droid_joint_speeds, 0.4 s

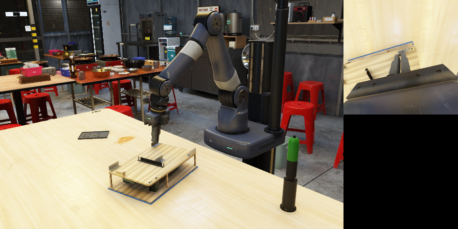R joints 1 32 95 -11 52 79, 489 -39 866, 5 -16 -99, -95 -30 0, 6. Torso joints 430. Base. Camera 1184 949 1332, -60 -75 -29, -78 63 -3

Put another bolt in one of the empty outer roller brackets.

[0.00, 0.03, 0.01, -0.01, -0.04, 0.01, 1.00, 0.000, 0.000, 0.000, 0.000]
